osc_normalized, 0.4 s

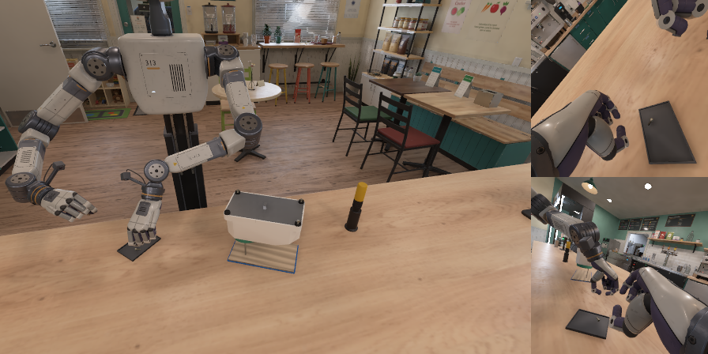R 476 -243 143, 13 69 -71, 64 48 59, 12, tips 17 28 107, 17 66 108, 6 43 74, -10 40 66, -21 39 60. L 543 -111 67, -1 -2 -100, -89 46 0, 5, tips 18 -32 106, 18 -62 107, 6 -43 74, -10 -40 66, -21 -39 59. Base. Camera 1192 96 687, -81 22 -55, 25 97 2

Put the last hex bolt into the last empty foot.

[0.000, 0.000, 0.000, 0.000, 0.000, 0.000, 0.75, 0.000, 0.000, 0.000, 0.000, 0.000, 0.000, 0.000, 0.000, 0.000, 0.000, 0.000, 0.000, 0.000, 0.000, 0.000, -0.123, -0.172, -0.216, 0.022, -0.020, 0.000, 0.89, 0.000, 0.000, 0.000, 0.000, 0.000, 0.000, 0.000, 0.000, 0.000, 0.000, 0.000, 0.000, 0.000, 0.000, 0.000, 0.000, 0.000, 0.000]
